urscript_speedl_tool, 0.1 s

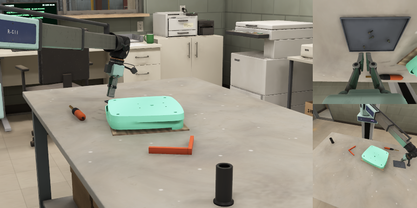R -209 426 1985, -20 97 -13, 52 -1 -86, 6. Base. Camera 473, 0 23 97, 100 1 0

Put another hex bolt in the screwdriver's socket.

speedl(in_tool([0.003, -0.002, 0.013, 0.00, 0.00, 0.00]), a=5)
rq_move(233)
set_base([0.000, 0.000, 0.00])
